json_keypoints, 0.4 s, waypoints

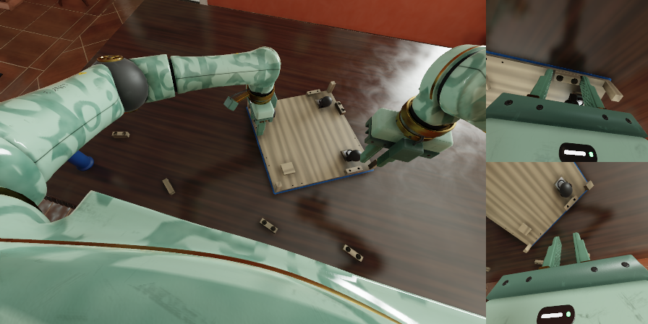R 410 -189 924, 1 0 -100, 0 -100 0, 24. L 527 91 784, -1 0 -100, 86 51 -1, 54. Base. Camera 138 18 1321, 42 13 -90, 29 -96 0
{"right": {"points": [409.5, -188.6, 1044.3, 410.3, -166.5, 924.3, 410.4, -210.8, 924.3]}, "left": {"points": [527.7, 90.7, 903.6, 558.4, 109.5, 783.4, 495.1, 71.8, 783.8]}, "base": [0.0, 0.0, 0.000]}

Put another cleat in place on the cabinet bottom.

{"right": {"points": [409.5, -188.6, 1044.3, 410.3, -166.5, 924.3, 410.4, -210.7, 924.3]}, "left": {"points": [516.1, 116.8, 944.7, 546.8, 135.6, 824.4, 483.5, 97.8, 824.9]}, "base": [0.0, 0.2, 0.000]}
